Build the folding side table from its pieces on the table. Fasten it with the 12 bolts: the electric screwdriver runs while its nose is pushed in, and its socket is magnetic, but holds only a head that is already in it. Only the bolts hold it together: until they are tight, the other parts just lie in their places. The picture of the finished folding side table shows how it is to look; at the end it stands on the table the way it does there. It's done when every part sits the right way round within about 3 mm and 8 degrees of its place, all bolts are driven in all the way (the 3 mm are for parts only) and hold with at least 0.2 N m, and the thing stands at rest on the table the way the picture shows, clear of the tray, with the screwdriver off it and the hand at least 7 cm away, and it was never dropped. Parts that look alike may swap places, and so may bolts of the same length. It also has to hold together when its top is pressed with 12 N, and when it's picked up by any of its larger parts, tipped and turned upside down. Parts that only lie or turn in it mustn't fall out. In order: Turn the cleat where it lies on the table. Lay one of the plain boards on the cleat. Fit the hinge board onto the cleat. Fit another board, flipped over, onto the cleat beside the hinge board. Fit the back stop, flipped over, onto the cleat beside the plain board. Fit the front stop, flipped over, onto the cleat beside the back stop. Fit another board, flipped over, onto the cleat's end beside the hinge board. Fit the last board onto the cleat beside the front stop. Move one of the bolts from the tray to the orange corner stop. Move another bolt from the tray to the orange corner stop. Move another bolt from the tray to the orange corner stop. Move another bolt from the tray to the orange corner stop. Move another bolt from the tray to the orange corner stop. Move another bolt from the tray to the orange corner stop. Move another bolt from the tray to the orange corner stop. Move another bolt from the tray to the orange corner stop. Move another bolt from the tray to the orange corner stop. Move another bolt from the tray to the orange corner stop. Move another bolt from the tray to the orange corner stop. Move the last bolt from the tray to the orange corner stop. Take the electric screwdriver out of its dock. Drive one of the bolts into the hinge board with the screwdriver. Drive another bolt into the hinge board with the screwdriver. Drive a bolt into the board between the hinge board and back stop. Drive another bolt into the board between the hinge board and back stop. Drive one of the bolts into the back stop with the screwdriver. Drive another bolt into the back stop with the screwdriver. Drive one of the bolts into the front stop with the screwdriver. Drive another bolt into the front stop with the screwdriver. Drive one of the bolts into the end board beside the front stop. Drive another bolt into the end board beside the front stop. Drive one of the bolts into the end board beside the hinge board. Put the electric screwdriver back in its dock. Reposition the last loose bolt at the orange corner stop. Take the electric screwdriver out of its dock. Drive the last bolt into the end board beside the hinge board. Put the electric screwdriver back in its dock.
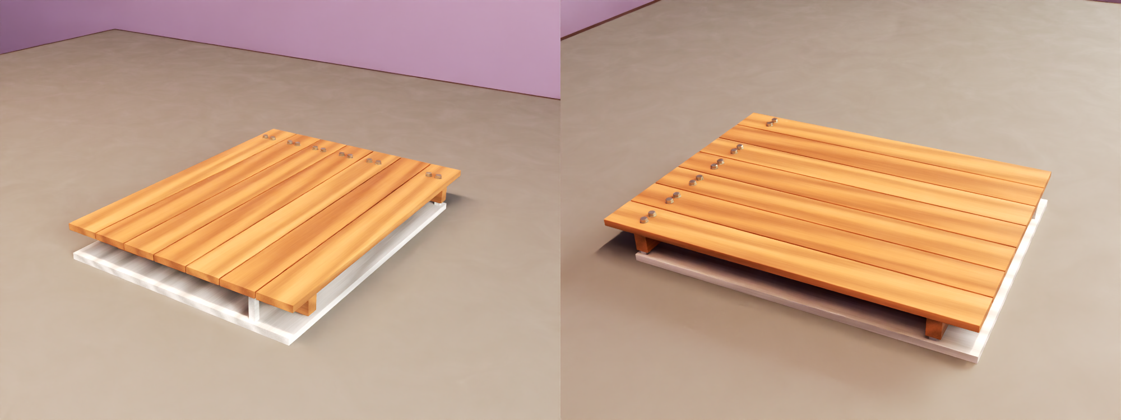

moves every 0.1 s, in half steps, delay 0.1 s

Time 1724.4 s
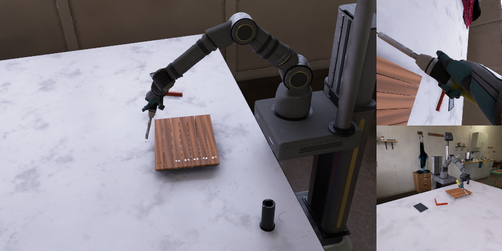C538 R456732583532586540411512544000t557580566i517526562m504523552e534650569

R465472396522438468500
R465474398524438468500
R467474400524440468500
R469478404522442470500
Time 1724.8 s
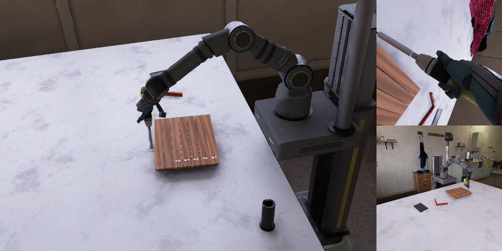C538 R450727566528572563404527512000t557580566i517526562m504523552e529656562

R474486416518452475500
R482500437515464481500
R487508461509476487500
R495514480
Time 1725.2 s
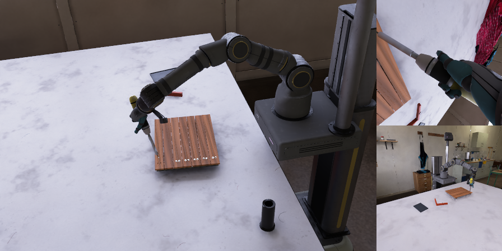C538 R446726555521563575408538494000t557580566i517526562m504523552e527662557

R497510492
hold
hold
hold
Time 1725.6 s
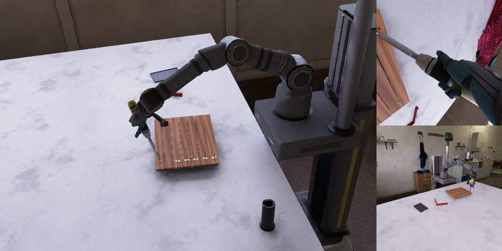C538 R445728554520562576408539492000t557580566i517526562m504523552e526663556

hold
hold
hold
hold
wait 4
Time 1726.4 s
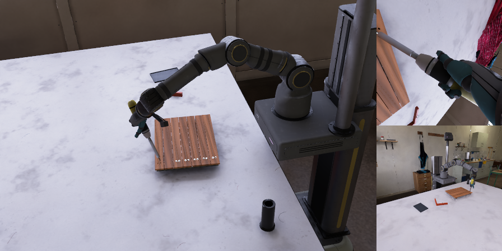C538 R445727554520562576408539492000t557580566i517526562m504523552e526663556

hold
hold
hold
hold
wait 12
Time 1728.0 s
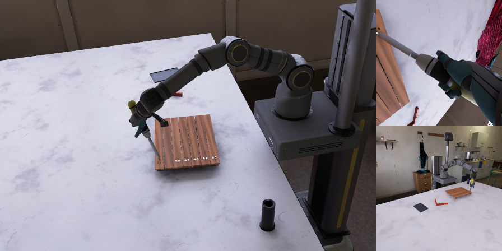C538 R445727554520562576408539492000t557580566i517526562m504523552e526663556

hold
hold
hold
hold
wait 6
